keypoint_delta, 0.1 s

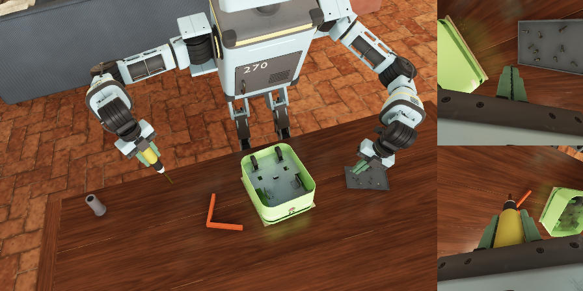R -319 789 625, 19 98 0, 72 -14 68, 36. L 364 1010 670, -44 90 3, 82 42 -38, 2. Base. Camera 1862, -10 77 63, 99 13 0

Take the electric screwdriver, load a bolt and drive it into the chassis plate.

R548504499520497509505496495 L496502498486493505492495492 B500500500
